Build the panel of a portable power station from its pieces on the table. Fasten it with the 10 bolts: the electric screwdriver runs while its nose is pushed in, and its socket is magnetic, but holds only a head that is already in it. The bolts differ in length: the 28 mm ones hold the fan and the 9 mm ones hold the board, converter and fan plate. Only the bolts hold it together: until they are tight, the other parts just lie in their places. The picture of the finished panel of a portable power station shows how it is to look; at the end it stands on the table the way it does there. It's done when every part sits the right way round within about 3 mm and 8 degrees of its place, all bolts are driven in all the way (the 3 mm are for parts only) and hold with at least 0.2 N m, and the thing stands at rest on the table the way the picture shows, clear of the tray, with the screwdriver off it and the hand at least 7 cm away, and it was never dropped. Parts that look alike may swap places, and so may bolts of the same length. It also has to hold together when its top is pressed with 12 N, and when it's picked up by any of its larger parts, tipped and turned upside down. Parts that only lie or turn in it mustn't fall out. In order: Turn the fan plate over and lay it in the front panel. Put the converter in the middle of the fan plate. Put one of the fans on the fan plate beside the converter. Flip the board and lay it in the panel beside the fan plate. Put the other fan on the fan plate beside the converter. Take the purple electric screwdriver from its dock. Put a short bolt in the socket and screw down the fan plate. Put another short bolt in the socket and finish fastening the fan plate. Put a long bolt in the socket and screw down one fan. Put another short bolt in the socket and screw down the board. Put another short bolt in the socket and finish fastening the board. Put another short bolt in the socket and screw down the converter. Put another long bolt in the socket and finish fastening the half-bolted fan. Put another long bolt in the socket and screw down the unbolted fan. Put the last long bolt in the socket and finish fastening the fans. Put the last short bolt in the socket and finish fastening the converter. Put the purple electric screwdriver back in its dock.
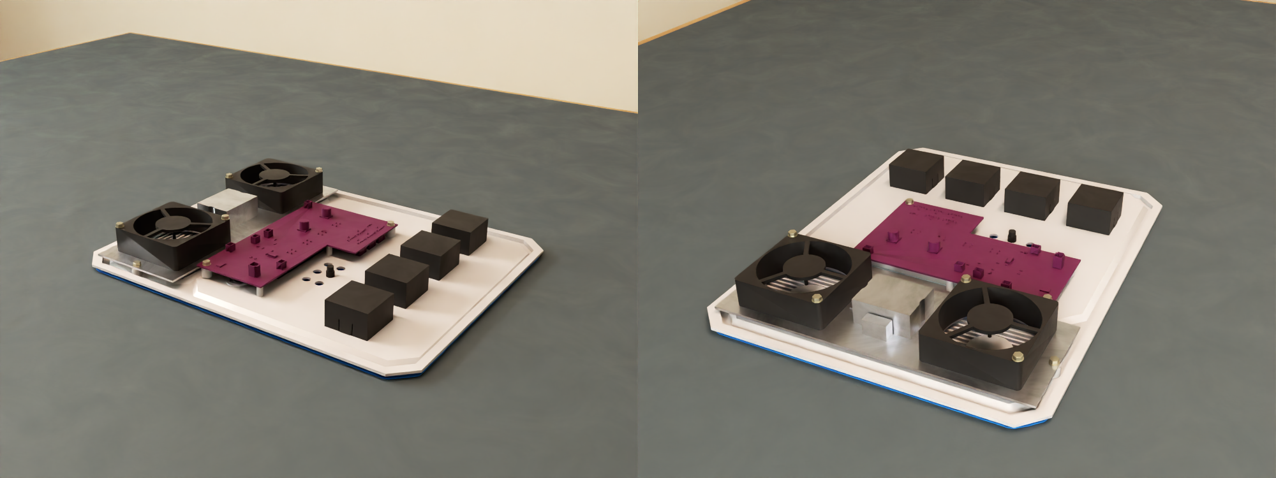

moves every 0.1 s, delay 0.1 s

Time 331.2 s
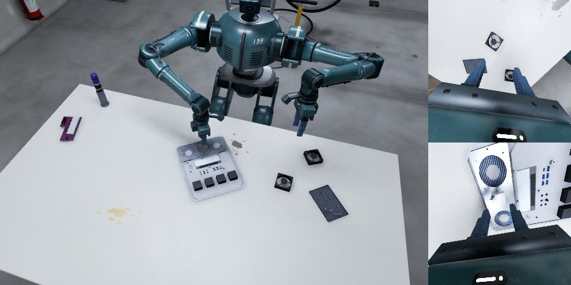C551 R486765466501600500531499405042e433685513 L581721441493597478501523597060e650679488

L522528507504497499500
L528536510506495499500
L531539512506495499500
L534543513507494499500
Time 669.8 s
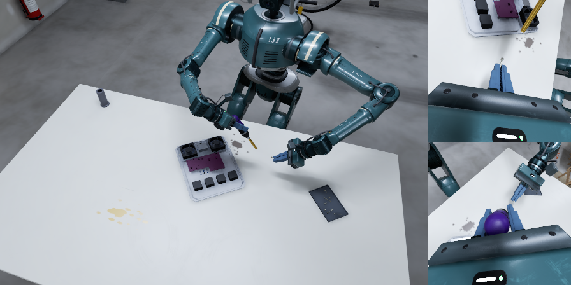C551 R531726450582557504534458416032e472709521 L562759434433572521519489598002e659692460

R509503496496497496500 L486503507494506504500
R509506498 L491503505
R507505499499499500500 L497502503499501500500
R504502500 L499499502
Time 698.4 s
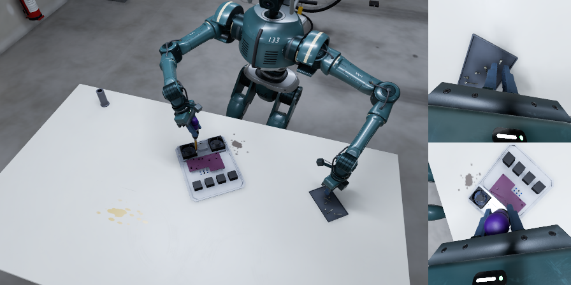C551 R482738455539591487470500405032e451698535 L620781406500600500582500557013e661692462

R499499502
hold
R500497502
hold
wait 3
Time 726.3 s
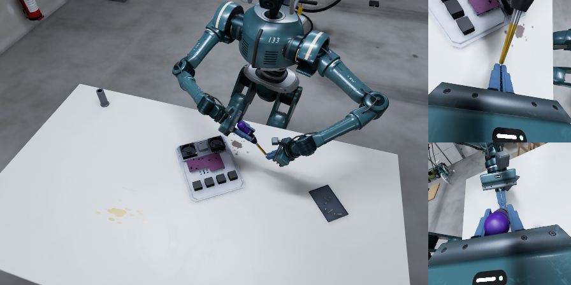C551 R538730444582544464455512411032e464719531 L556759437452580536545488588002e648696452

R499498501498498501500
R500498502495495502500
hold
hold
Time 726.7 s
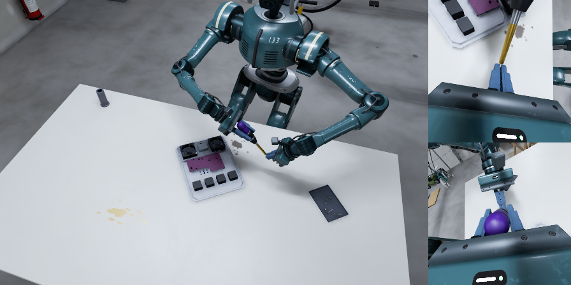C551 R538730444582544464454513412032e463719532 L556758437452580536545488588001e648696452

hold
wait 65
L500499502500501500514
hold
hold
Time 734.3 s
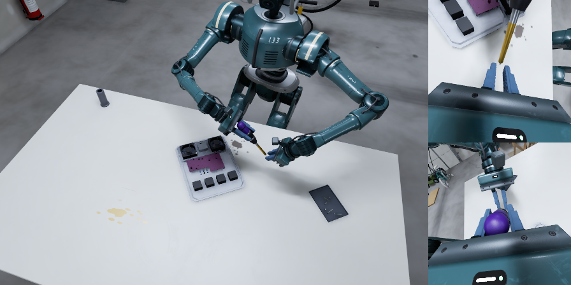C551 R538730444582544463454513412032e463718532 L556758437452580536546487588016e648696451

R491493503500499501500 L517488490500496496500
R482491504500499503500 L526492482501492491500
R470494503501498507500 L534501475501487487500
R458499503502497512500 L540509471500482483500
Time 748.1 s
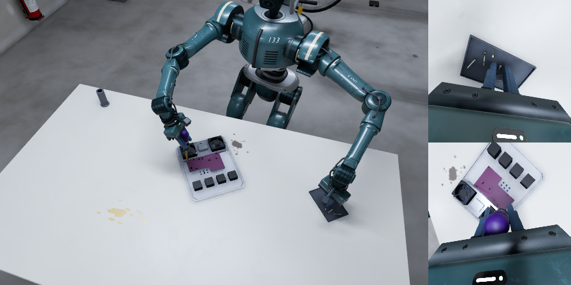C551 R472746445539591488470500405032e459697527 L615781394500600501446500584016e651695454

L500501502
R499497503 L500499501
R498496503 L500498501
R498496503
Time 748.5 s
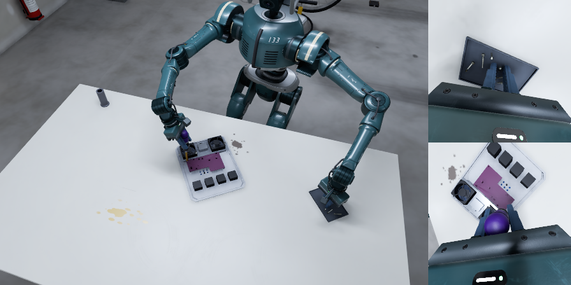C551 R472747446539591487470500405032e459698527 L615783394500600500449500586015e650696453

R499495501
R500495501500500501500 L500497501500500500492
R501495501
R501495501
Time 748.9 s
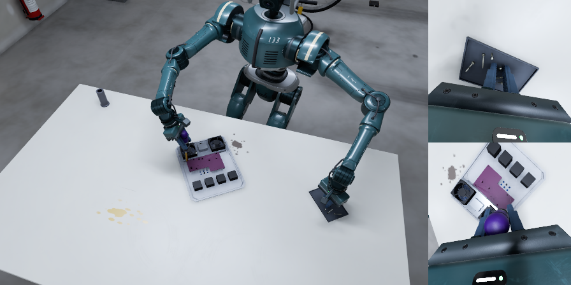C551 R472747445540591488470500405032e459698527 L615783393500600500449500586010e650696453

R501495502
R501494503 L498497503
R500495504 L497496503
R499495504 L495495502
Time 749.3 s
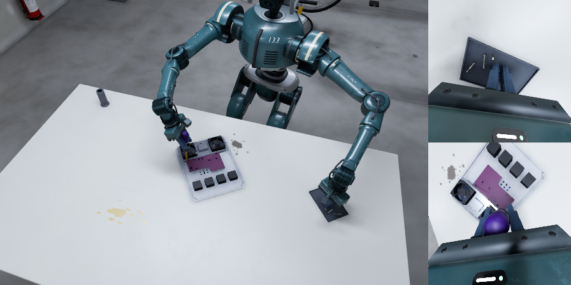C551 R472747445539591488470500405032e459698527 L615783393500600500449500586006e650696453

R498495503 L493495500
R499495502 L492494499
L492494499
L495494500
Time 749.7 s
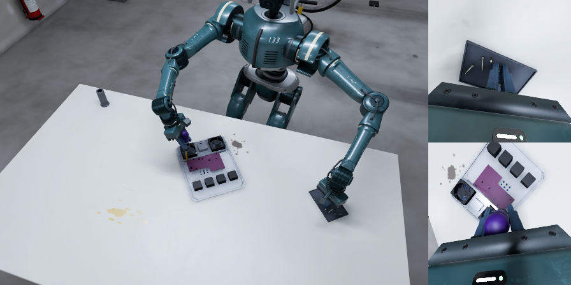C551 R472747446539591487470500405032e459698527 L613783393500600501449500586006e649697452

hold
L499494501499500500507
hold
hold
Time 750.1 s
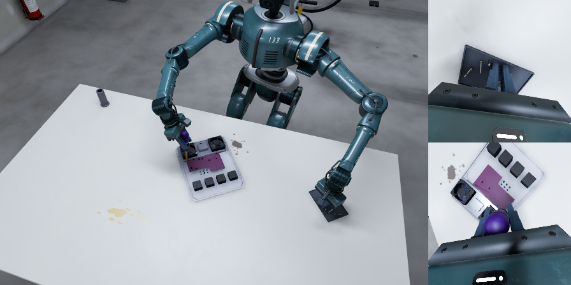C551 R472747446539591487470500405032e459698527 L612783392500600500449500586012e648697452

hold
L501494502
L502494503
L504493505
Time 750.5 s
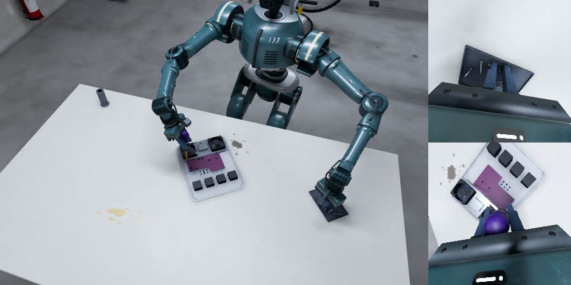C551 R472747446539591487470500405032e459698527 L612783392500600500449500586013e648697452

L507491506
L506491506
L503493504
hold
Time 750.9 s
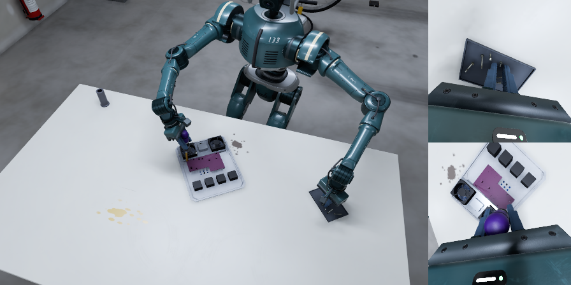C551 R472747446539591487470500405032e459698527 L614782394500600500449500586013e651696453

hold
hold
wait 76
R499496502 L500495502500497500500
L499496502500492500500
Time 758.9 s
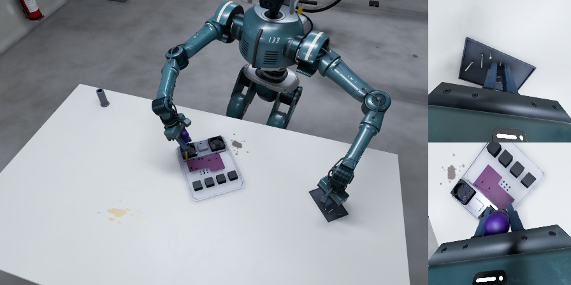C551 R472747446539591487470500405032e459698527 L614782394500600500449500586013e651696454

R500497501 L499498502500491500500
R500497501 L499499502500494500500
L500499502499497500500
R500498503 L500498501
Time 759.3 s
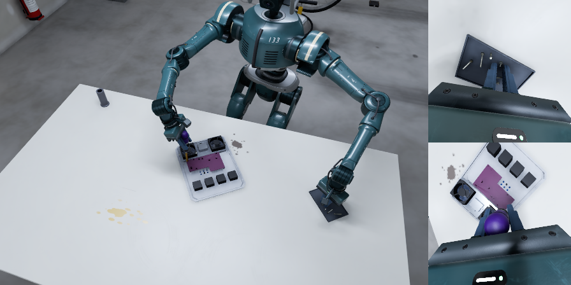C551 R472748445539591488470500405032e460698527 L614783394500600501441499581013e650696453

hold
L500498501500500499500
R499499503
R499499502 L500498501500500500494
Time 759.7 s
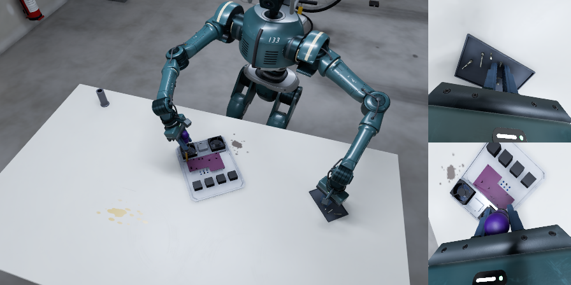C551 R472748445539591488470500405032e459698527 L614783394500600501440500580013e650696453

R499501502
R500503502
R500504503
R500503503
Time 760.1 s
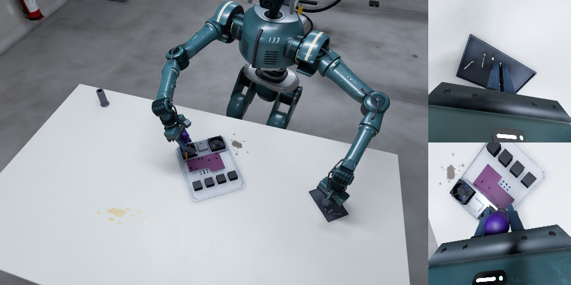C551 R472748445539591488470500405032e460698527 L615783393500600500440500580005e650696453

R500503503 L498498504500501500495
hold
hold
hold
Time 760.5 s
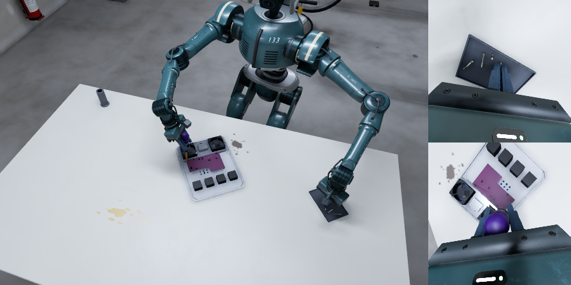C551 R472749445539591488470500405032e459699527 L614783394500600500440500580002e650696453

R500503503
hold
R500503503
hold
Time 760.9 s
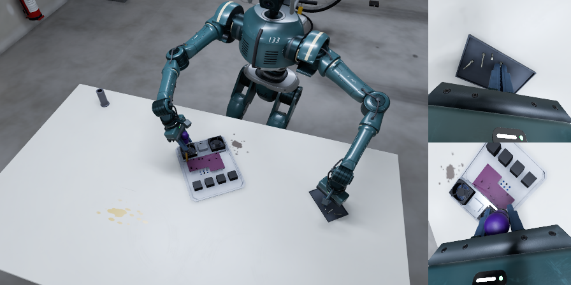C551 R472749445539591488470500405032e459699527 L614783394500600500440500580002e650696453

R500503503
hold
R500503503
hold
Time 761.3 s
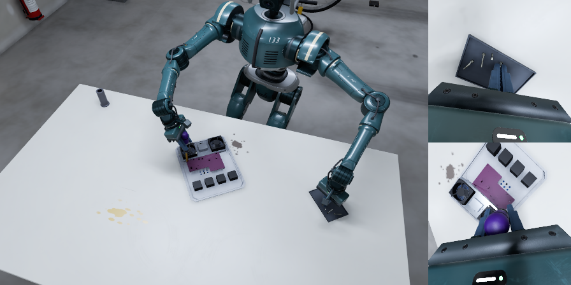C551 R472749445539591488470500405032e459699527 L614783394500600500440500580002e650696453

hold
R500503503
hold
hold
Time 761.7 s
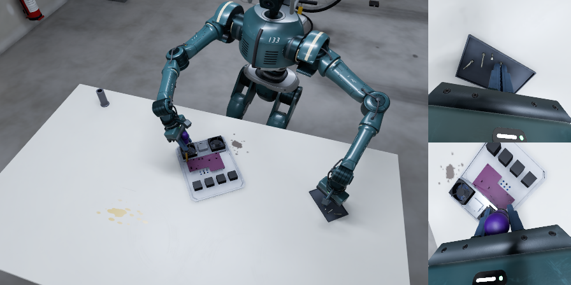C551 R472749445539591488470500405032e459699527 L614783394500600500440500580002e650696453

R500503503
hold
hold
R500503503
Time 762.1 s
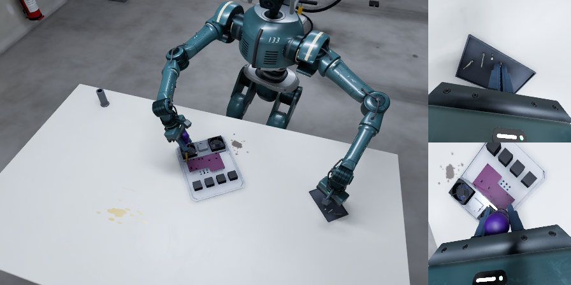C551 R472749445539591488470500405032e459699527 L614783394500600500440500580002e650696453

hold
hold
R500503503
hold
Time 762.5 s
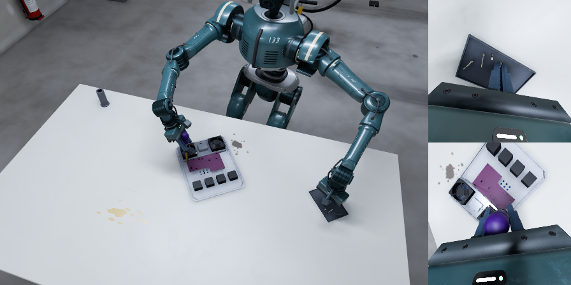C551 R472749445539591488470500405032e459699527 L614783394500600500440500580002e650696453

R500503503
hold
R500504502
hold
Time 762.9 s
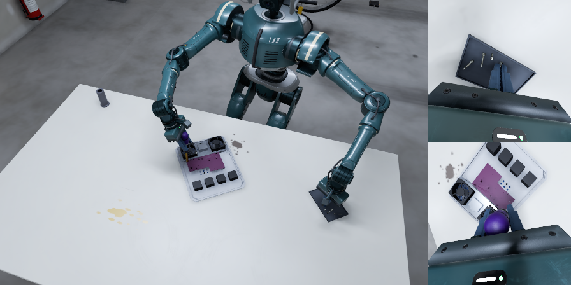C551 R472749445539591488470500405032e459699527 L614783394500600500440500580002e650696453

hold
R500503503
hold
hold
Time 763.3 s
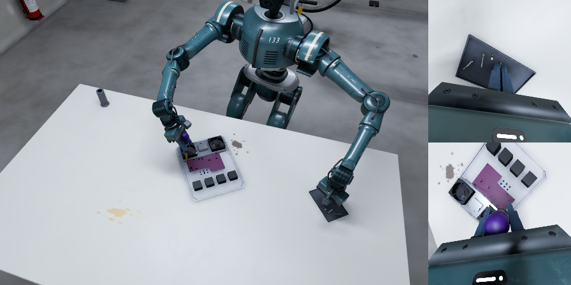C551 R472750445539591488470500405032e460699527 L614783394500600500440500580002e650696453

hold
hold
hold
hold
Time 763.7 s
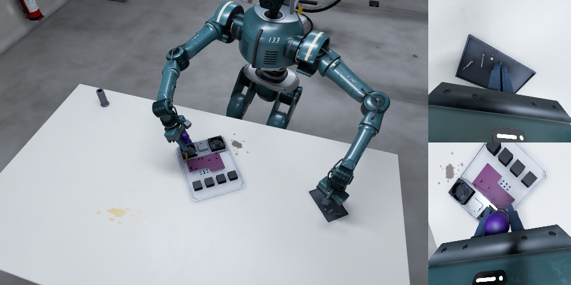C551 R472750445539591488470500405032e460699527 L614783394500600500440500580002e650696453

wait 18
L499497503
R500500503 L499493503
R500496503 L497487505500501500500
R500488503 L491478508501505502500
R502479502 L481473515503510505500
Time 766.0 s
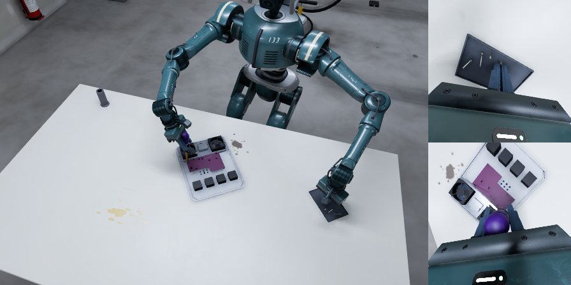C551 R472749445539591488470500405032e459699527 L614781395500600501441499581002e650696453

R506470502499497498500 L469474523505516509500
R512467502498494497500 L461475530506521512500
R521474503497490495500 L456476535506524513500
R529481505496487493500 L454476536505525514500
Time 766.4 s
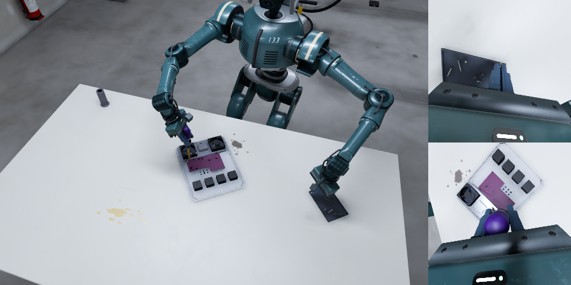C551 R475740445542590488475499403032e459695527 L600773404488599509464487592002e653694455

R534484504494485491500 L453477536504525516500
R534485504494485491500 L454477535503524517500e497495497
R535486504494485491500 L454477535502523517500
R535486504493485491500 L454476534501523518500
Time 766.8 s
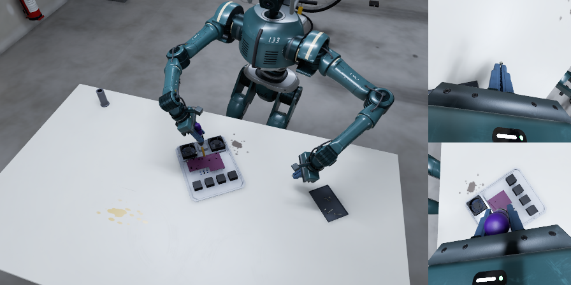C551 R489735446555583492496494400032e461697525 L581765418472594522502478598002e653693455

R535487504493485490500 L455478535501523519500
R534487504492486490500 L458480532500521518500
R535488504492486490500 L462487530499517515500
R535487504491486490500 L469493524499512511500
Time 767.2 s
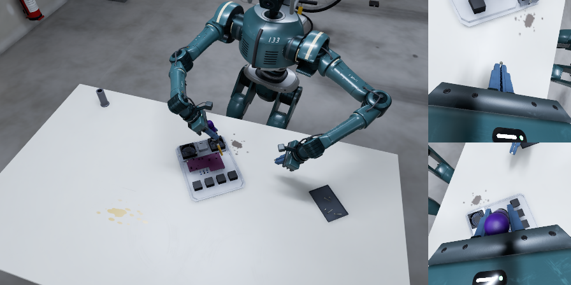C551 R504732447567575497515483403032e464700523 L563758432458584533537482591002e650694453

R536487505491487490500 L481500517499506506500
R535486505491488489500 L490501509499502503500
R534486504490488489500
R532487504490488489500 L499497502500500500500
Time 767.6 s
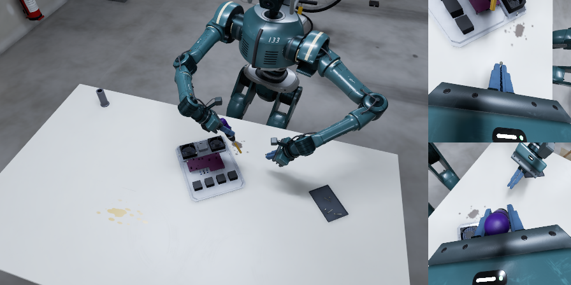C551 R519728448577564502529468410032e468703521 L556759437454581536546487588002e647696451

R531489503490489490500
R528494503492492492500
R523499501495495495500
R517503500497497497500
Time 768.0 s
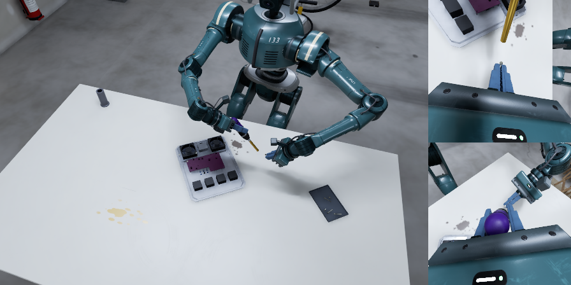C551 R531727448584554506536453419032e473707519 L556759437454581537546486588002e647697451

R510503500
R504500501499500499500 L499496502
R501497502
hold
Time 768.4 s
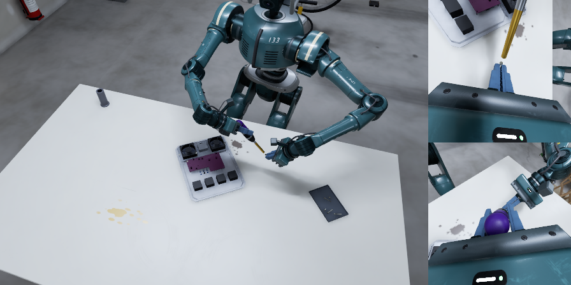C551 R535729447585553506536451421032e476709517 L556759437454581537546486588002e647697451

hold
hold
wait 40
R500498503
R501501503499501499500
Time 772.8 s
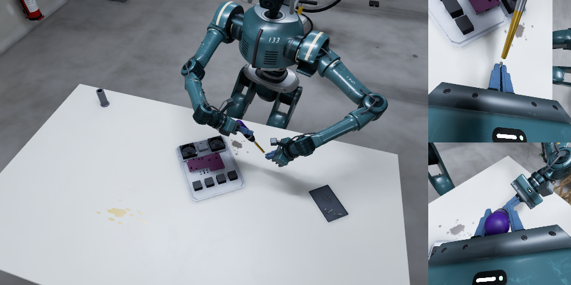C551 R535729447585553506536451421032e476709518 L556759437454581537546486588002e647697451

R503503502498501499500
R503502501 L500496502
R503500501
hold
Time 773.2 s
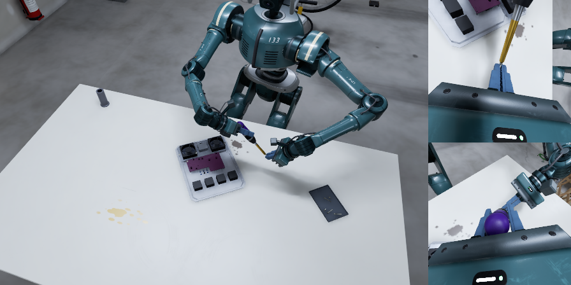C551 R537731447585552505535449421032e476710518 L556759437454581537546486588002e647697451

R501498502
R500498502
hold
hold
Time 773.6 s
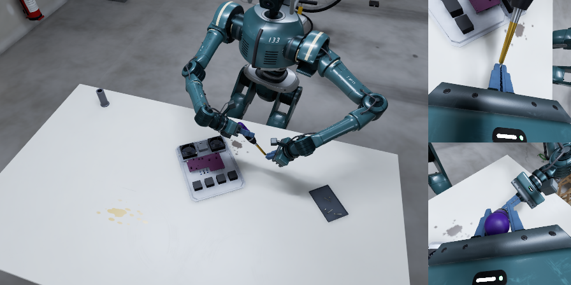C551 R537732447585552505535449421032e477711518 L556759437454581536546486588002e647697451

R500497501
R501496501
R502496502
R502496504
hold
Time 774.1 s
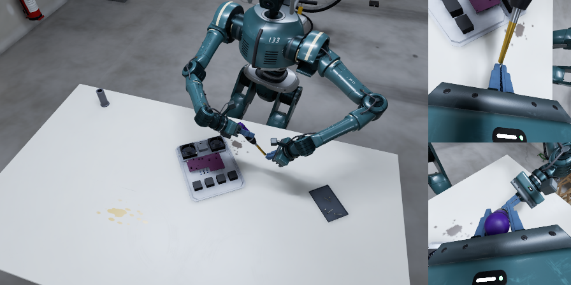C551 R537732446585552505535450421032e477710518 L556759437454581536546486588002e647697451

R501498504
R500498503502502499500
R501498502506507498500
R501497500511514496500
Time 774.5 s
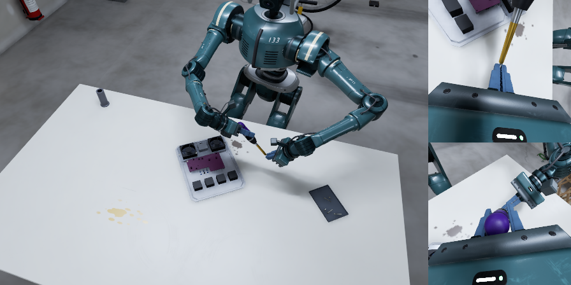C551 R537732447585552504534450420032e476711518 L556759437455581537546486588002e647697451

R501496499517521494500
R501496498521526493500
R501496498523528493500
R500496498523529492500
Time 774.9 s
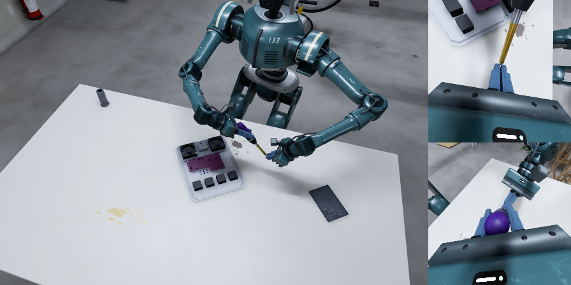C551 R538731446589545491507469405032e472716523 L556759437455581536545486588002e647697451

R499496498523529492500
R498497498523529492500e486504516
R498497498522527493500
R498497500515520495500
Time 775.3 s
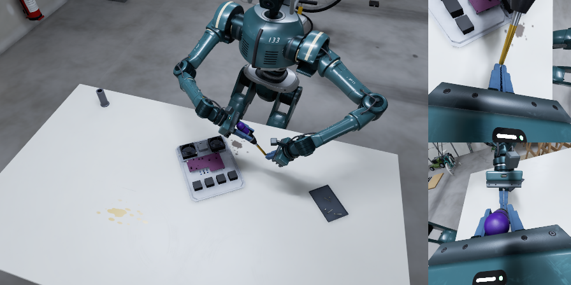C551 R538731444585542470465503406032e465719530 L556759437454581536546486588001e647696451

R499496503503505499500
R500496503496496501500
R500496503
R500496503498499501500
